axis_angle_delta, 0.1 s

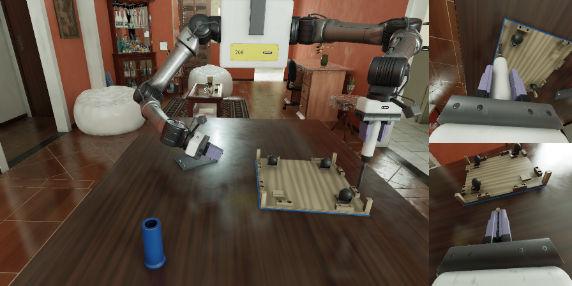R 486 -154 84, 16 92 -36, 98 -17 0, 2. L 616 269 206, 3 0 -100, 0 -100 0, 30. Base. Camera 1295 -159 466, -92 -1 -39, -1 100 1

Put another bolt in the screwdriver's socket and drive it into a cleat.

right position: 0.0 0.0 0.0; gripper: 0.0
left position: 0.0 -0.1 0.8; rotation: -0.99 -0.01 -0.14 0.1; gripper: 0.1
base: 0.0 0.0 0.0
